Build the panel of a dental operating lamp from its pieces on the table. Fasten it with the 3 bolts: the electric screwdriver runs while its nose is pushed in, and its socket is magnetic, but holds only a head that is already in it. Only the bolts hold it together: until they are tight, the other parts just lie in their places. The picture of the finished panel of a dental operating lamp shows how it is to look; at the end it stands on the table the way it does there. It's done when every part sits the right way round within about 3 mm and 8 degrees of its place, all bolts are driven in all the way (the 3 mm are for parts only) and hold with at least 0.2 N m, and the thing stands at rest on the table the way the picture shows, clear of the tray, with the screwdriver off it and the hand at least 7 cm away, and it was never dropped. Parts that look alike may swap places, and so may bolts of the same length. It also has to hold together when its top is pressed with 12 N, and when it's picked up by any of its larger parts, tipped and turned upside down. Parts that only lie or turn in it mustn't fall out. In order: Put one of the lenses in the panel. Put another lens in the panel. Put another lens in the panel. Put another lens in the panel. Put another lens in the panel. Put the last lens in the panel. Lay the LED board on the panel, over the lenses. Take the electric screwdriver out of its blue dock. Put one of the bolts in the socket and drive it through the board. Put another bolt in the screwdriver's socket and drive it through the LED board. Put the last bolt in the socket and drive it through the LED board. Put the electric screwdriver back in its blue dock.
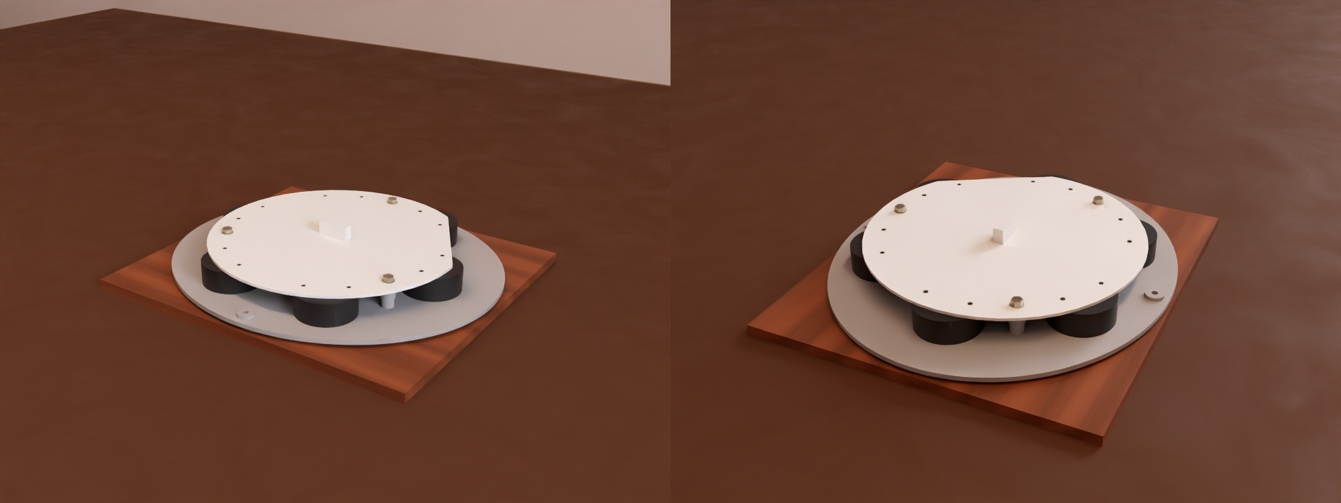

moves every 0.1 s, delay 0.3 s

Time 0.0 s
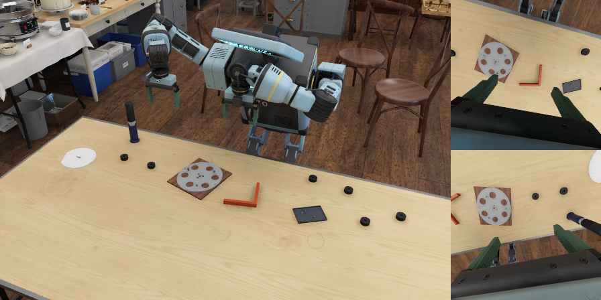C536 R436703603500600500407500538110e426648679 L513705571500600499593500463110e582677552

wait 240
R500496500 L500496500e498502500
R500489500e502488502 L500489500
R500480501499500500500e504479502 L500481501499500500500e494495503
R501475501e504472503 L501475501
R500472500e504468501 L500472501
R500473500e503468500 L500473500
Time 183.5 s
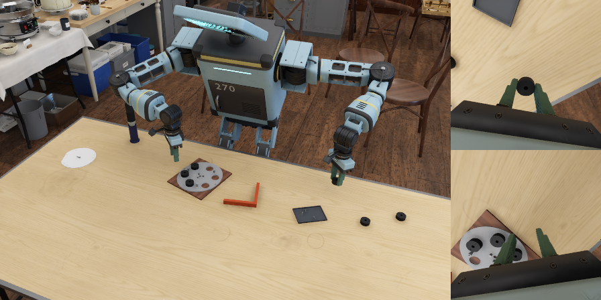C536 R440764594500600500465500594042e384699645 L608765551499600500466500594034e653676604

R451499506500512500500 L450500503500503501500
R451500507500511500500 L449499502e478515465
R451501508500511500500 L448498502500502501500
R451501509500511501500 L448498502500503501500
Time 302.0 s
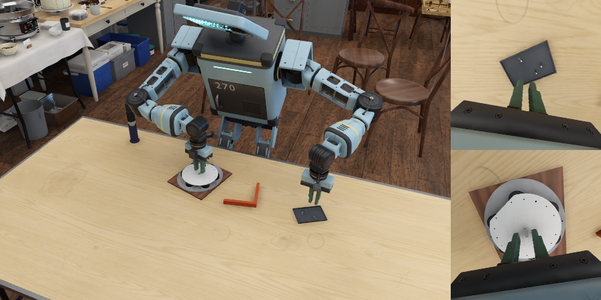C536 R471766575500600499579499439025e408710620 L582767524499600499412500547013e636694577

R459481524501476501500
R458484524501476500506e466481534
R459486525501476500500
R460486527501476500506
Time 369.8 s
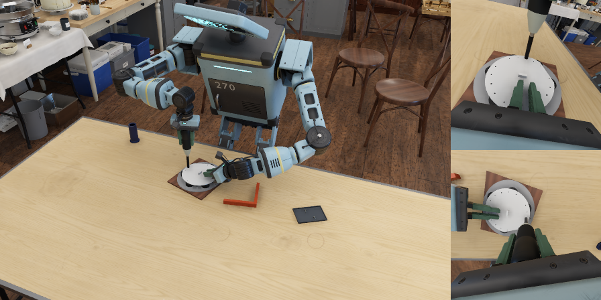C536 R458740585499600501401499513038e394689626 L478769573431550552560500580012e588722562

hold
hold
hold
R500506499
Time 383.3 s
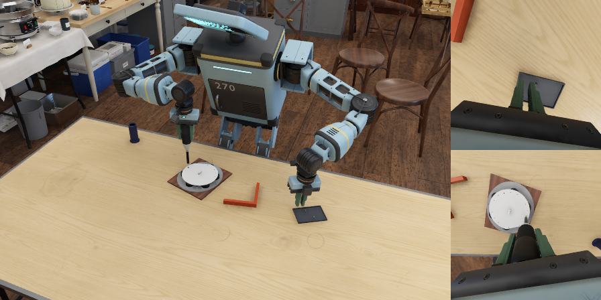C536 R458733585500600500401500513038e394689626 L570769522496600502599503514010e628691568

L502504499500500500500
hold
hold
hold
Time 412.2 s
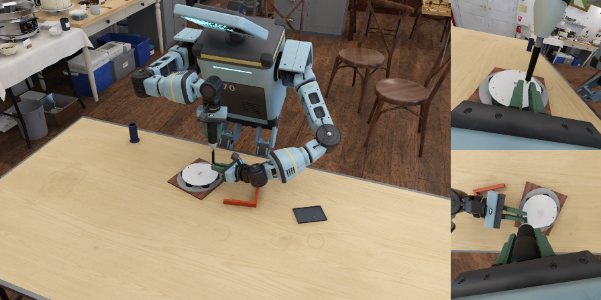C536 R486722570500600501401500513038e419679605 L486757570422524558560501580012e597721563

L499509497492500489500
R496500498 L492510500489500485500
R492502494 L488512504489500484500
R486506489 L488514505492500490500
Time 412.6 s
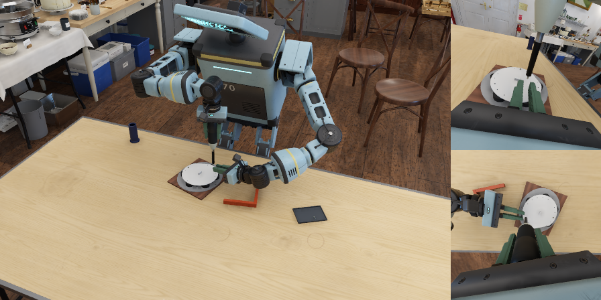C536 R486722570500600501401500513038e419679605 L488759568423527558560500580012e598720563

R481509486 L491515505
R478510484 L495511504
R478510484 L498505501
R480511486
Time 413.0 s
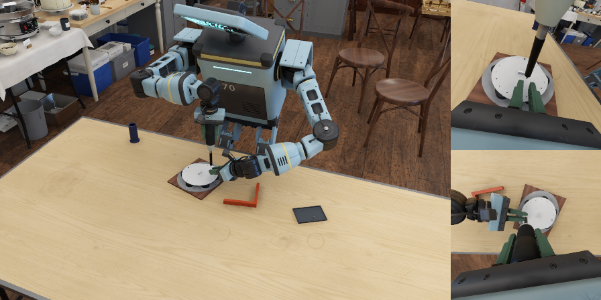C536 R481724566500600501401500513038e416681606 L483765570431550552560501580012e592713558

R484512488
R488513491 L500500501
R491513494
R495509497
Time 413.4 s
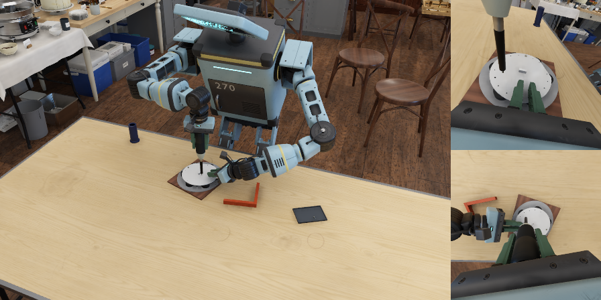C536 R472729560500600501401500513038e413683608 L482767570431550552560501580012e591714558

R498504499
R500501500
hold
hold
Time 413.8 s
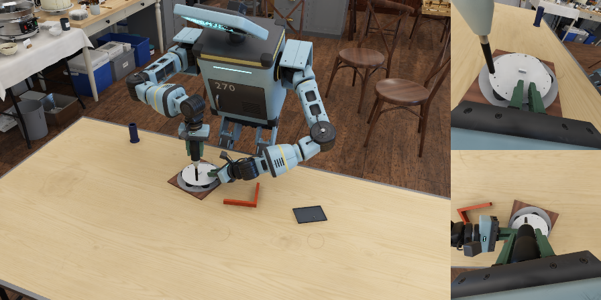C536 R469734557500600501401500513038e412685609 L482767570431550552560501580012e591714558

R500498501
hold
hold
hold
hold
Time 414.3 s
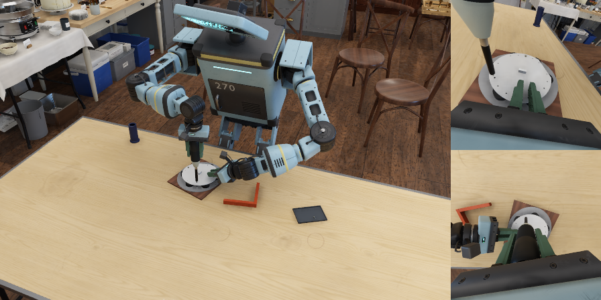C536 R469735558500600501401500513038e412685609 L482767570431550552560501580012e591714558

hold
R500499500
hold
hold
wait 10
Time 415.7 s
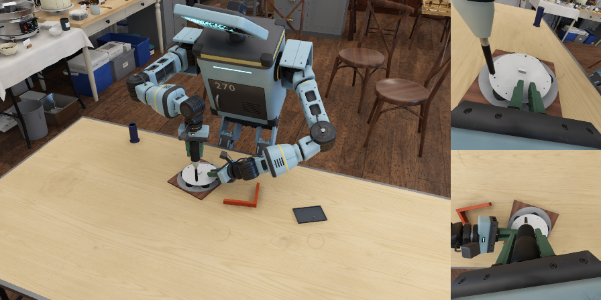C536 R469735558500600500401500513038e412685609 L482767570431550552560501580012e591714558

hold
hold
hold
hold
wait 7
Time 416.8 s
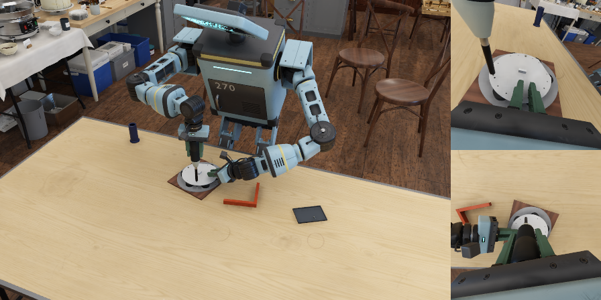C536 R469735558500600500401500513038e412685609 L482767570431550552560501580012e591714558

hold
hold
hold
hold
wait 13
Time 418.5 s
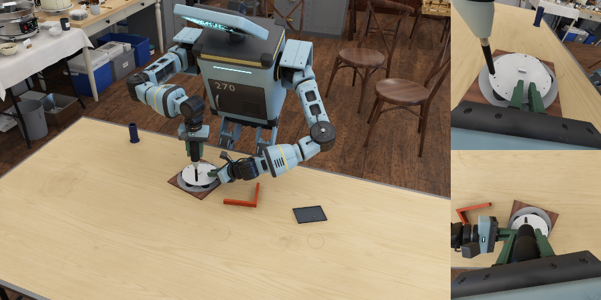C536 R469735558500600500401500513038e412685609 L482767570431550552560501580012e591714558

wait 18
R501499501 L501500501
R501500501 L501501502
R501502501 L501501502
R501503500
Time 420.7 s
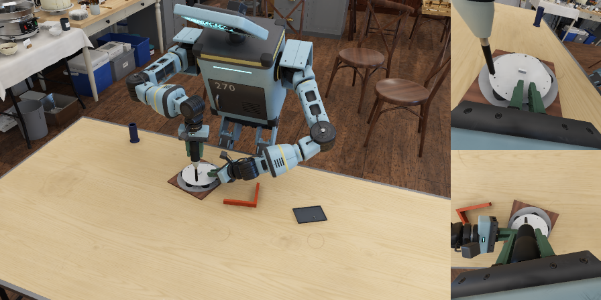C536 R469735558500600500401500513038e412685609 L482767570431550552560501580012e591714558

R500502500 L500501500
hold
R500500501 L500501500
R500500500 L500501500
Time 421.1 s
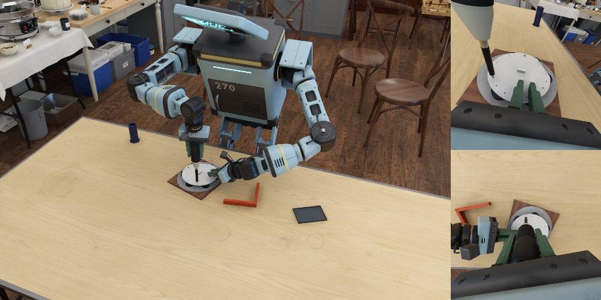C536 R469736558500600501401500513038e412686609 L482767571431550552560501580012e591714558

hold
R501499501 L500501500
R500499502
R499499501 L501501501
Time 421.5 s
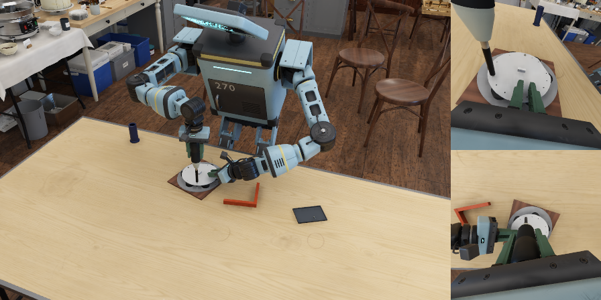C536 R469737558500600501401500513038e412686609 L482768571431550552560501580012e591715558

hold
L500501501
R500500500 L500502500
R500501500 L500503500
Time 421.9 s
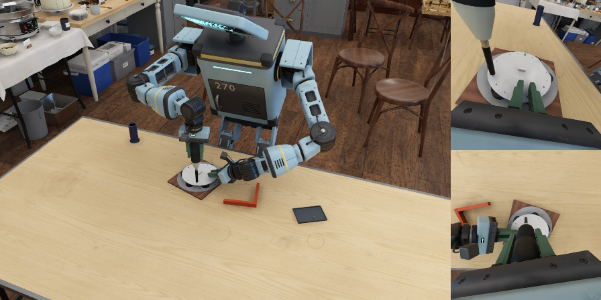C536 R469737558500600500401500513038e412686610 L483768571431550552560501580012e591715558

hold
L500501501500500499500
hold
L500501500
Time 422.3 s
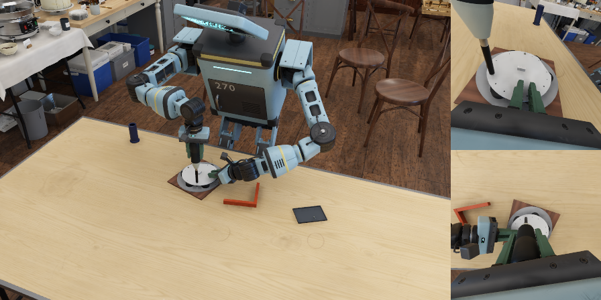C536 R469737558500600500401500513038e412687610 L483769571431550552560501580012e591715559

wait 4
R500499500
R500502500
R500504500
R500506500
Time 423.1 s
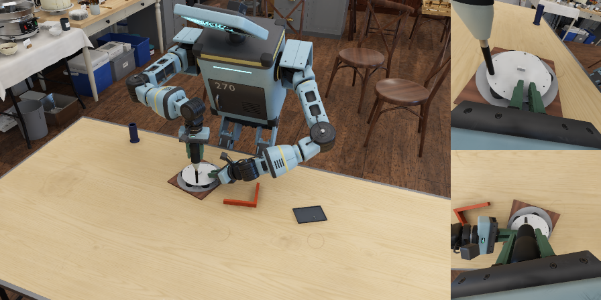C536 R469737558500600500401500513038e412687610 L482769571431550552560500580012e591715558

R500507500
hold
R500505500
hold
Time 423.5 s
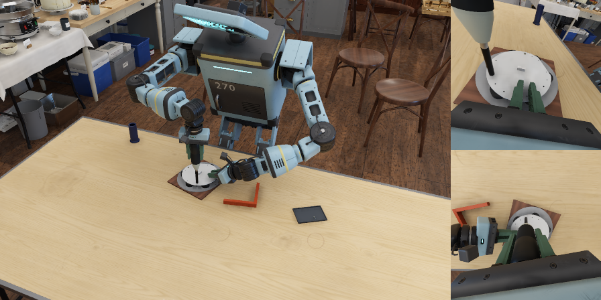C536 R469739558500600500401500513038e412687610 L483769571431550552560500580012e591715558

R500505500
R500506500
hold
hold
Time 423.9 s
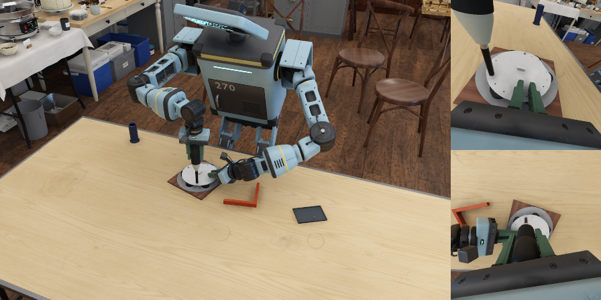C536 R469739558500600501401500513038e412688609 L483769571431550552560500580012e591715558

hold
hold
R500506501
hold
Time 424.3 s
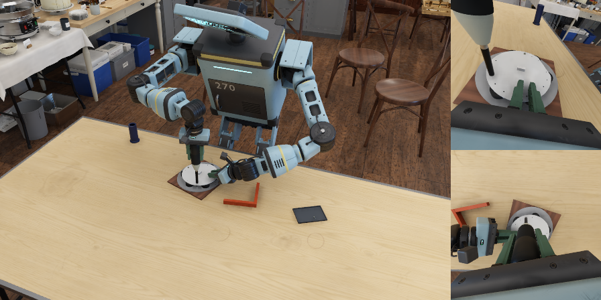C536 R469739558500600501401500513038e412688609 L483769571431550552560500580012e591715558

R500506500
hold
R500506500
hold
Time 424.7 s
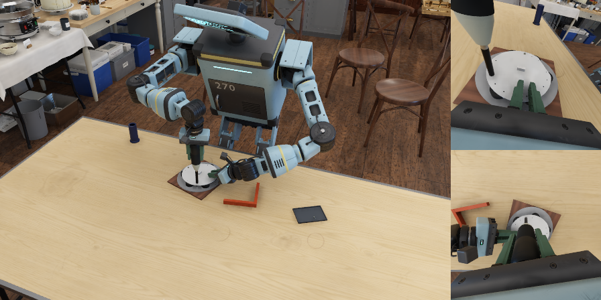C536 R469739558500600500401499513038e412688609 L483769571431550552560500580012e591715558

hold
R500507500
hold
R500506500
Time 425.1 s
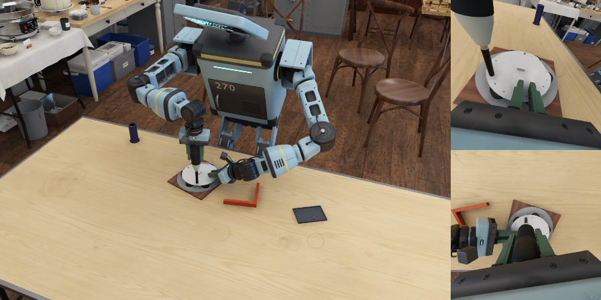C536 R469739558500600501401499513038e412688609 L483769571431550552560500580012e591715558

hold
hold
hold
R500506501
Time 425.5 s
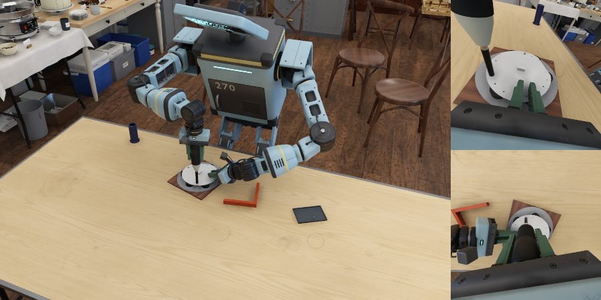C536 R469740558500600501401499513038e412688609 L483769571431550552560500580012e591715558

hold
R500506500
R500507500
hold
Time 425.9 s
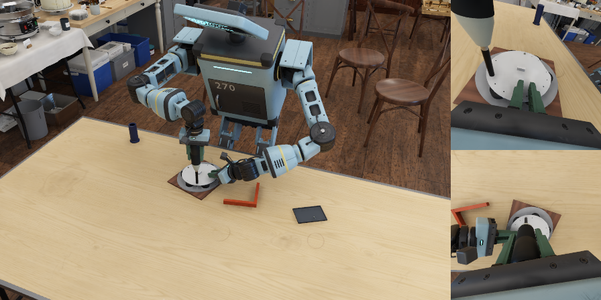C536 R469740558499600500401499513038e412688609 L483769571431550552560500580012e591715558

hold
R500506500
hold
hold
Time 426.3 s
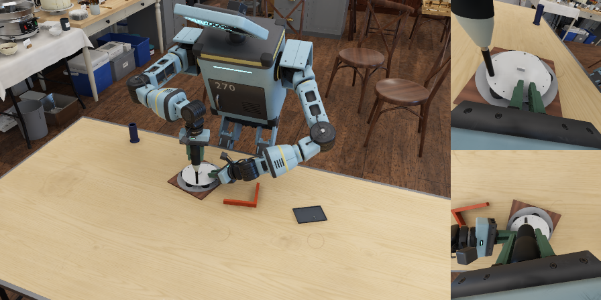C536 R469740558499600500401499513038e412688609 L483769571431550552560500580012e591715558

R500506500
hold
hold
hold
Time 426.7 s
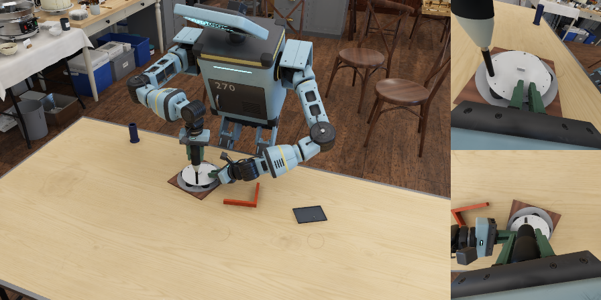C536 R469740558499600501401499512038e412688609 L483769571431550552560500580012e591715558

hold
hold
hold
hold
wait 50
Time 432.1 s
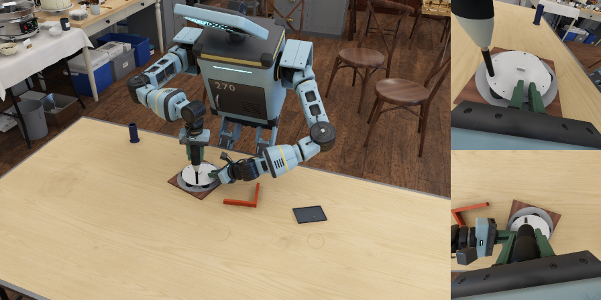C536 R469740558500600501401499513038e412688609 L483769571431550552560500580012e591715558

hold
hold
hold
hold
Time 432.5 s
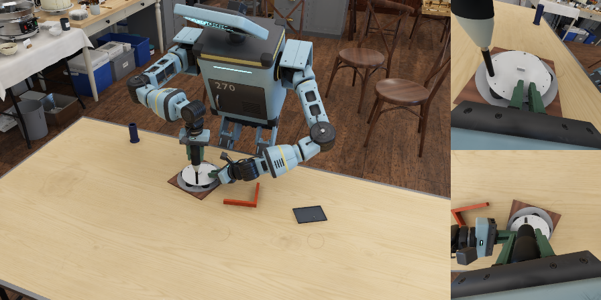C536 R469740558500600501401499513038e412688609 L483769571431550552560500580012e591715558

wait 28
R500504501
R500501501 L500502499
R500498501
R500496501
R500494500
R500489500
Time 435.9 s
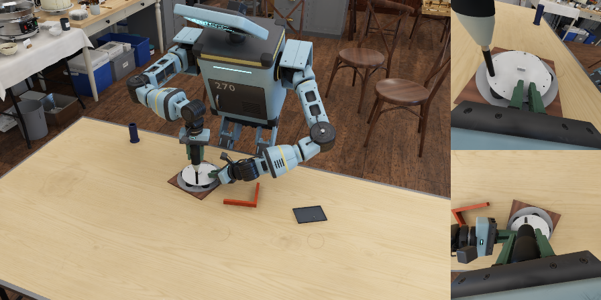C536 R469739558500600500401500513038e412688610 L483769571431550552560500580012e591715558

R500487500
R500489500
R500491499 L502498499
R500493499 L504492497
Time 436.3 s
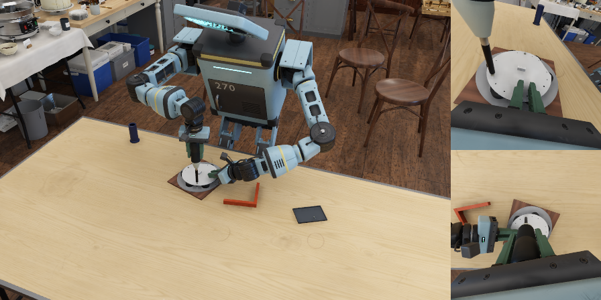C536 R469736558500600501401500513038e412687609 L483769571431550552560500580012e591715558

R500496500 L505480495e507485495
L508472495499500499500
L518475490496501496500
L531485484492502493500
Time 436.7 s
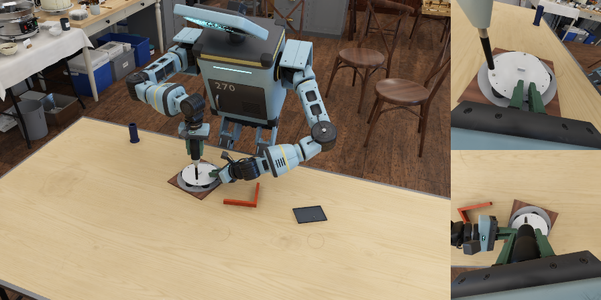C536 R469733558500600500401500513038e412685609 L484766570431550552560500580012e592714558

R501499500 L539494479490502492500
L542502477490503491500
L544507476490503491500e521481503
L544508475490503490500
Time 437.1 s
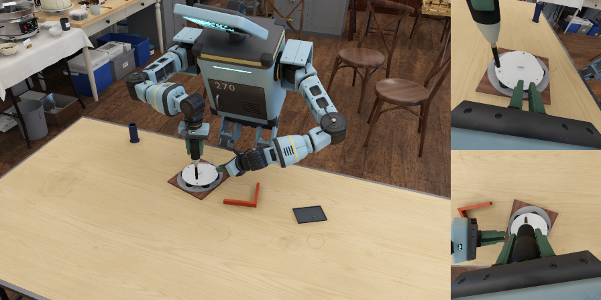C536 R469733558500600500401500513038e412684609 L494757564436560548561503579012e599703556

L544508475490503490500
L544507475490503490500
L545507475490503490500
R500499500 L545507474490503490500e514487506
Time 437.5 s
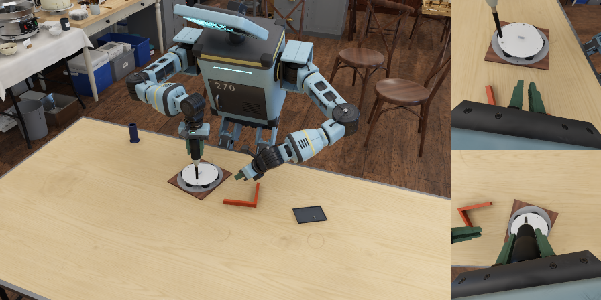C536 R469733558500600500401500513038e412685609 L513760553447575540565506575012e609695557

L544508474491503490500
L543507474491503490500
L544506475491504489500
L544506476490504489500
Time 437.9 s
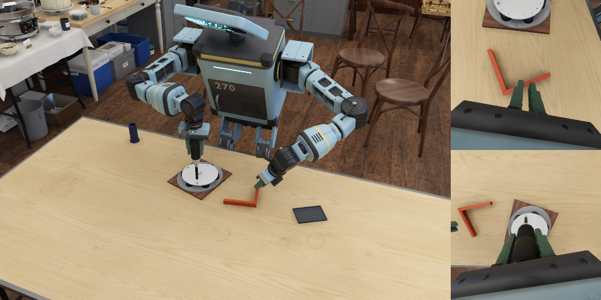C536 R469733558500600500401500513038e412684609 L535763540462588528570508571012e618688561

L546506476490503489500
L547505477491504489500e510492507
L547504477491504489500
L545505477491504489500
